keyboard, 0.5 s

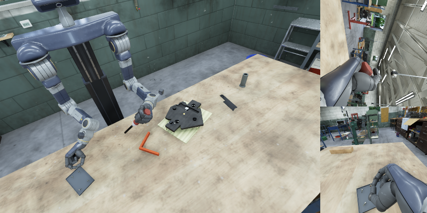R -527 730 360, 15 74 -66, -95 -7 -29, 0, tips 18 39 105, 20 52 107, 6 45 63, -11 43 56, -22 42 51. L -170 476 478, -52 -67 -53, -42 -34 84, 0, tips 36 -63 102, 19 -35 72, 5 -34 71, -9 -31 65, -22 -30 63. Base. Camera 829, -8 68 73, 99 12 0

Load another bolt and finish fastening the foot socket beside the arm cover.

R> d42 r3 w37 k7 q12 j2 L> a4 r1 s5 e1 j1
